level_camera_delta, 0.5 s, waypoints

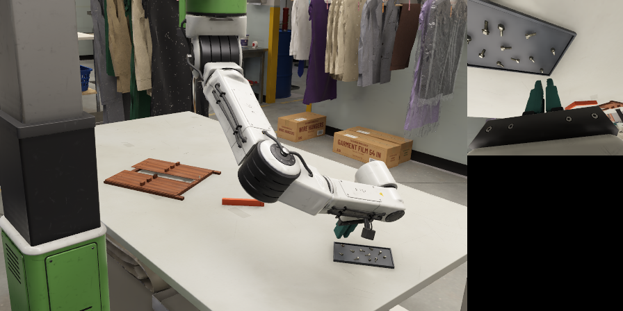R 302 602 1191, -16 85 50, -96 -1 -29, 10. Base. Camera 644, 1 32 95, 100 -3 0

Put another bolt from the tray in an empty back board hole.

R505514490531501508500 B500500500
